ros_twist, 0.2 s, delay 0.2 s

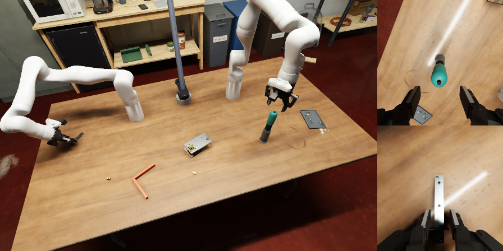R 156 -711 34, -32 29 -90, 60 80 4, 31. L 460 343 274, 1 0 -100, -87 -50 0, 62. Camera 1001 -186 923, -64 13 -76, 26 96 -5

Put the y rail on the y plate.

right_twist: {linear: {x: 0.002, y: 0.001, z: -0.001}, angular: {x: -0.01, y: -0.02, z: 0.00}}
right_gripper: {position: 0.031}
left_twist: {linear: {x: 0.000, y: 0.000, z: 0.000}, angular: {x: 0.00, y: 0.00, z: 0.00}}
left_gripper: {position: 0.062}
